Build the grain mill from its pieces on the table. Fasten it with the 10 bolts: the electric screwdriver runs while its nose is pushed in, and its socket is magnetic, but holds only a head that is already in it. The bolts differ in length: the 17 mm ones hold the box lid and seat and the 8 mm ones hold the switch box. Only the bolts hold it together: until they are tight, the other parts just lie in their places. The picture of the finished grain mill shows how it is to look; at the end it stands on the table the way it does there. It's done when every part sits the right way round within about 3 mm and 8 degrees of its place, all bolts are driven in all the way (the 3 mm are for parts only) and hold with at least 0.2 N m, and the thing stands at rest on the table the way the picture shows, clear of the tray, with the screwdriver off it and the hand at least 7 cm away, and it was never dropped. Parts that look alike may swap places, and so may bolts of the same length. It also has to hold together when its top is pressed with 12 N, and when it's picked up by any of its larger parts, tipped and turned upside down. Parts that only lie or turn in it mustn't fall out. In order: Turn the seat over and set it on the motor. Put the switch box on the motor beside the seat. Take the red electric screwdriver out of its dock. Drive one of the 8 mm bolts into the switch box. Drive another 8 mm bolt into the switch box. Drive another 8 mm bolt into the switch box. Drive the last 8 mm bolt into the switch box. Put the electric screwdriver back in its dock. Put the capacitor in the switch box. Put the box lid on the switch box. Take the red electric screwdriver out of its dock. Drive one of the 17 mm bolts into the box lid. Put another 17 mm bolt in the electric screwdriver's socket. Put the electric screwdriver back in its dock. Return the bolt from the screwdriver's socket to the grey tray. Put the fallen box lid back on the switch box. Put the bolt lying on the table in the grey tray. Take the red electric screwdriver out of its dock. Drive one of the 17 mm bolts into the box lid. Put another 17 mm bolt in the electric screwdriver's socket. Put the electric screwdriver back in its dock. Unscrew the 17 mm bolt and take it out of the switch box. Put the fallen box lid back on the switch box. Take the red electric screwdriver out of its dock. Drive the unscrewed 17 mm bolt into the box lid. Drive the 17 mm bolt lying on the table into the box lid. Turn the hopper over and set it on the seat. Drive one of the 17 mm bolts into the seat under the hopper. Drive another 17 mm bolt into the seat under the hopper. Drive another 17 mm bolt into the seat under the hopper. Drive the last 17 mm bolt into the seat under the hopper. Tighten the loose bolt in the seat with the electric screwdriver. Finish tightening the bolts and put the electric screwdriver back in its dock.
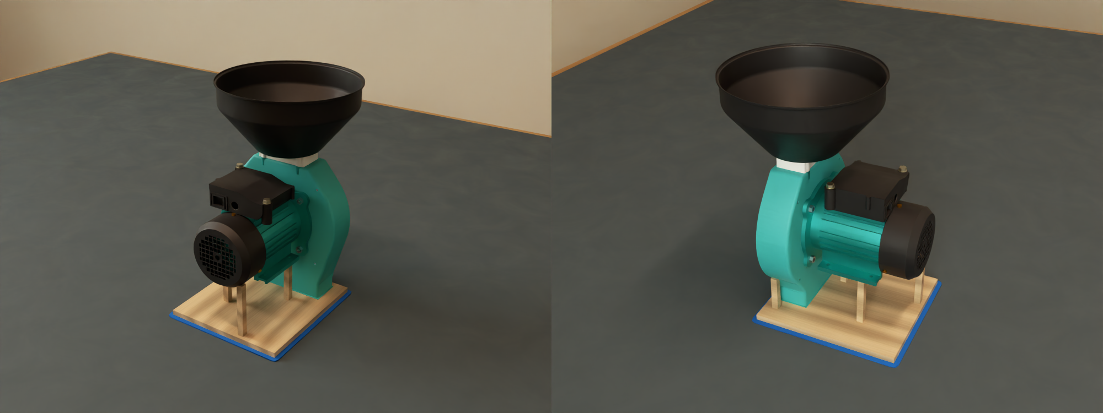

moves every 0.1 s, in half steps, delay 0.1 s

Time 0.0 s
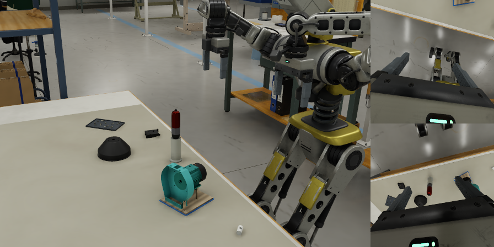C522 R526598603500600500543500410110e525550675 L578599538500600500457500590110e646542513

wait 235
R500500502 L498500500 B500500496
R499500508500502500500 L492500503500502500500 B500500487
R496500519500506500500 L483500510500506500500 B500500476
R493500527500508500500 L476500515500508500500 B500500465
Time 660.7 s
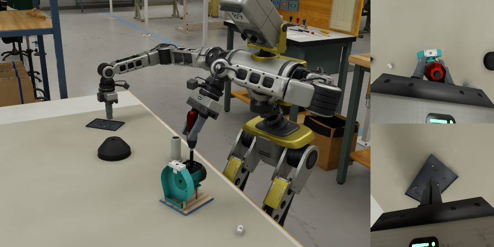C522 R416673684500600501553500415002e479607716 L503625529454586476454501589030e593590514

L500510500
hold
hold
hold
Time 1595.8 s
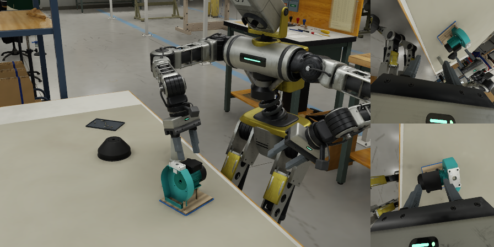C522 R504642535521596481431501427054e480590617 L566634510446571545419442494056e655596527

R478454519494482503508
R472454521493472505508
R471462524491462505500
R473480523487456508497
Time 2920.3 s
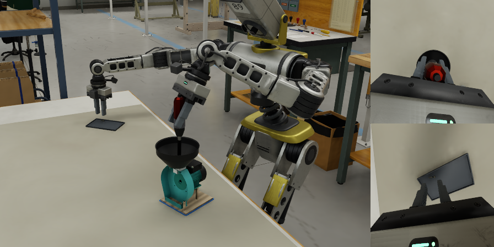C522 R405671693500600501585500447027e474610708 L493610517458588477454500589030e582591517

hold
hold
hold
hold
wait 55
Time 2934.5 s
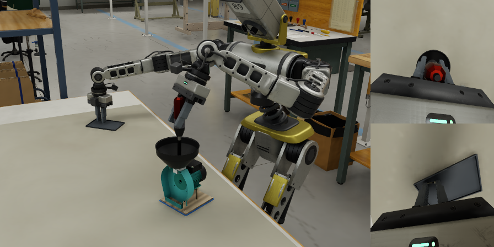C522 R405680693500600501585500447019e474614706 L493610517458588477454500589030e582591517

R500484500
R500490500
hold
hold
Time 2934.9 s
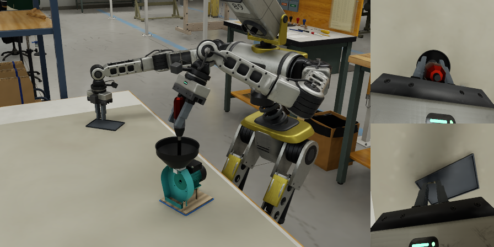C522 R405677693500600501585500447020e474613707 L493610517458588477454500589030e582591517

hold
hold
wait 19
R500500496
R497502490
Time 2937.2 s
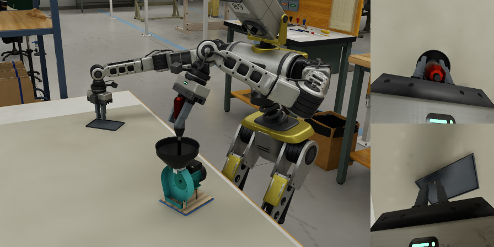C522 R405677693500600501585500447020e474613707 L493610517458588477454500589030e582591517

R496506486
R496510486
R497512492
R500512496
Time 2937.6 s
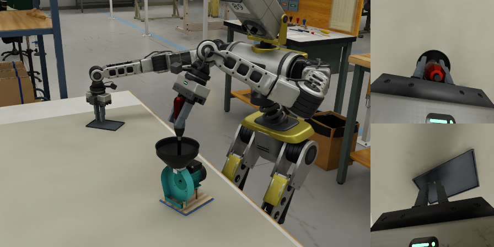C522 R404678690500600501585500447020e473615705 L493610517458588477454500589030e582591517

R500510498
R500506500
hold
R500500500500500500515
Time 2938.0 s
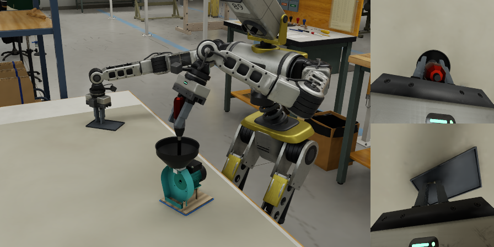C522 R404680690500600501585500447020e473615704 L493610517458588477454500589030e582591517

R500500500500500500507
hold
hold
hold
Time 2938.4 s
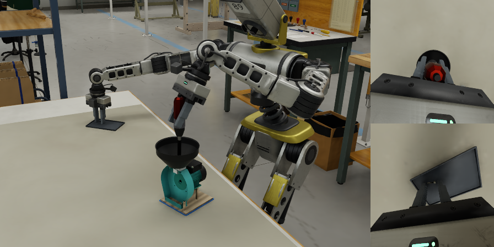C522 R404680690500600501585500447027e473615704 L494610517458588477454500589030e582591517

R500496500
R500490500500502500500
R500482500500510500500
R500476502500518500500e499484510
R500472502500530500500 Le504494500
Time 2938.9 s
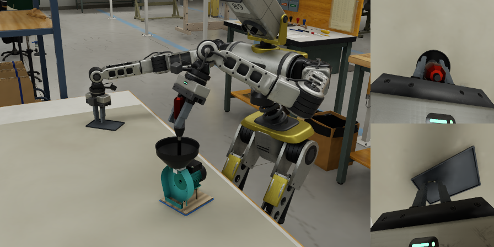C522 R404677690500600501582500443027e473613705 L493610517458588477454500589030e581592517

R500470502500542500497
R500474502498550500509
R498480504500554500497
R498486504500554500500
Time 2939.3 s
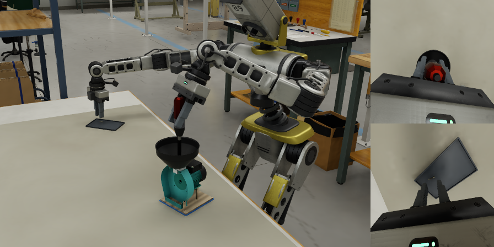C522 R404671690500600500558500419026e473611707 L494610517458588477454500589030e582591517

R500488502500554500500
R500490504500556500497
R498494504500556500500
R500496504500556500497
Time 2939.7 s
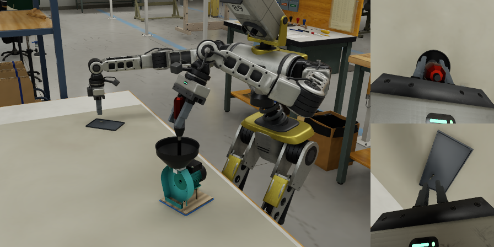C522 R403669691500600501519501402018e473611707 L494610517458588477454500589030e582591517

R500498502500556500500
R500502504500556500497
R498506502500554500500
R498508502500550500497
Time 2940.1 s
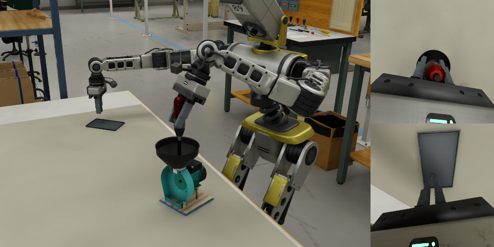C522 R403669692500600501476501403012e473612707 L493610517458588477454500589030e582591517

R500510502500544500500
R500510502500532500500
R500508502500520500500
R500504500500510500500
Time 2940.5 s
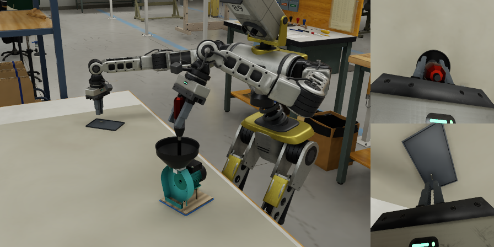C522 R403671692501600501449501414008e473613706 L493610517458588477454500589030e582591517

hold
hold
hold
hold
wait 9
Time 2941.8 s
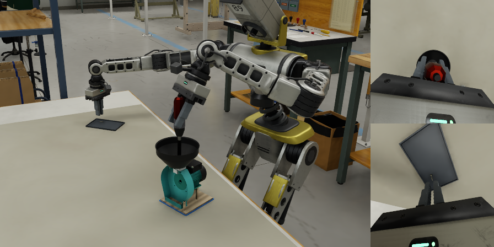C522 R403671692501600501447501415008e473613706 L493610517458588477454500589030e582591517

hold
hold
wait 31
L500500500
L500502500
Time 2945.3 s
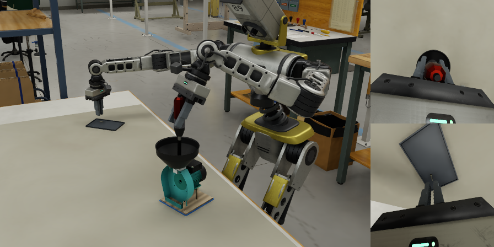C522 R403671692501600501447501415008e473613706 L493611517458588477454500589030e582591517

L502504500
L502504500
hold
L500500500
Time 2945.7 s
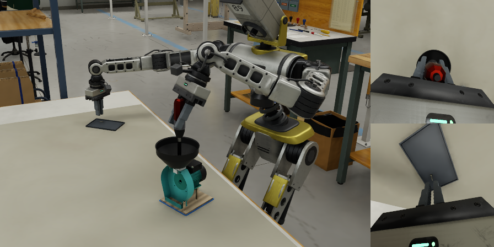C522 R403671692501600501447501415008e473613706 L494612517458588477454500589030e582591516

hold
hold
hold
hold
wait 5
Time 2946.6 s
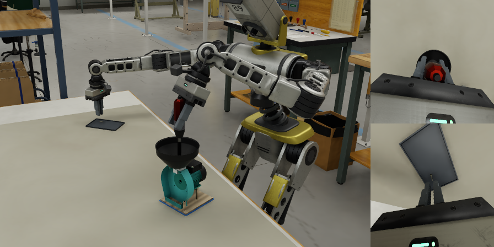C522 R403671692501600501447501415008e473613706 L494612517458588477454500589030e582591516

hold
hold
hold
hold
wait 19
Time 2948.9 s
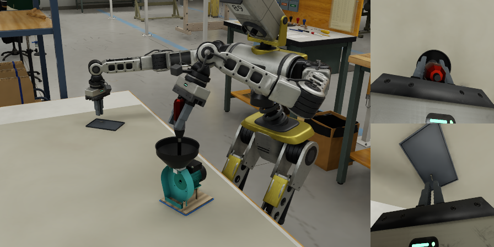C522 R403671692501600501447501415008e473613706 L494612517458588477454500589030e582591516

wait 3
L502500500
L502502500
L500504500
hold
L500502500
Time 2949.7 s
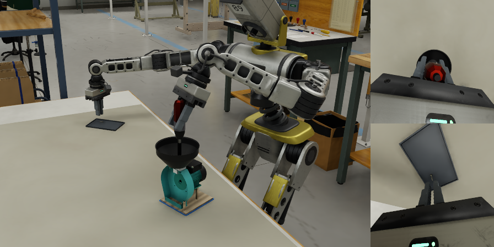C522 R403671692501600501447501415008e473613706 L494613517458588477454500589030e582592516

hold
hold
hold
hold
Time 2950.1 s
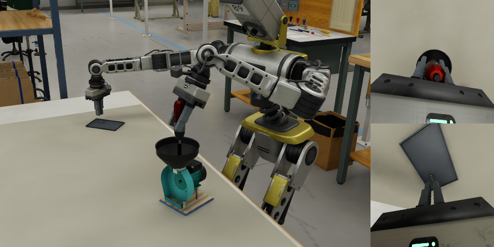C522 R403671692501600501447501415008e473613706 L494613517458588477454500589030e582592516

hold
hold
hold
hold
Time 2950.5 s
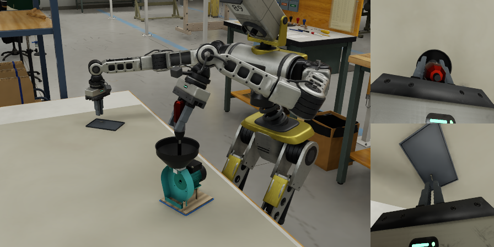C522 R403671692501600501447501415008e473613706 L494613517458588477454500589030e582592516

hold
hold
hold
hold
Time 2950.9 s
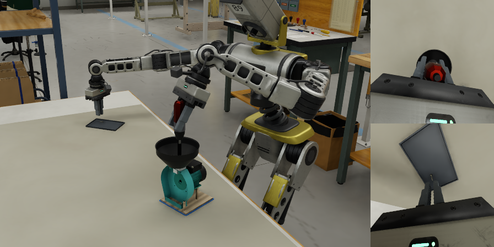C522 R403671692501600501447501415008e473613706 L494613517458588478454500589030e582592516

hold
hold
hold
hold
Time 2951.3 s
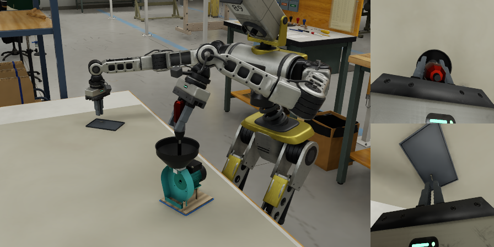C522 R403671692501600501447501415008e473613706 L494613517458588478454500589030e582592516

hold
hold
hold
hold
